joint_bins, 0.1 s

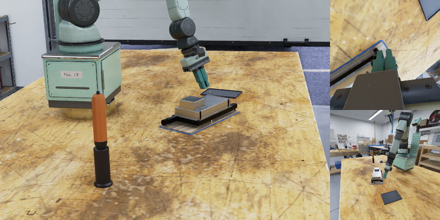R joints -41 48 -19 127 -22 -13 -81, 413 125 82, 35 2 -94, 68 68 27, 6. Camera 637 -1728 570, -19 94 -30, 98 19 -2

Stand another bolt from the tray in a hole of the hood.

119 132 119 129 127 130 122 10
